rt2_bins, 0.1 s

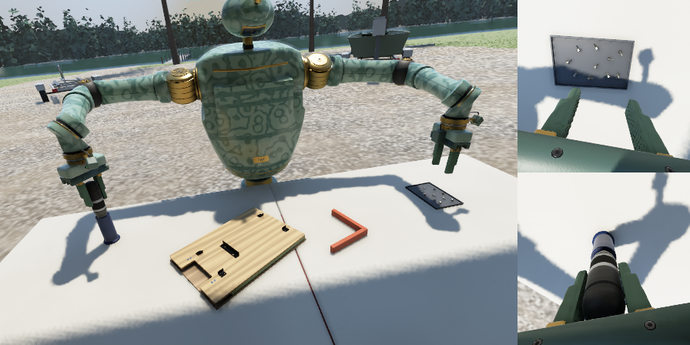R 354 -519 152, 0 -1 -100, 81 -59 1, 35. L 431 525 126, -1 -4 -100, 99 -13 0, 55. Base. Camera 1126 -124 534, -89 10 -44, 15 98 -9

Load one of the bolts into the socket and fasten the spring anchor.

0 128 128 128 128 128 128 254 124 128 122 126 128 168 148 128 128 128
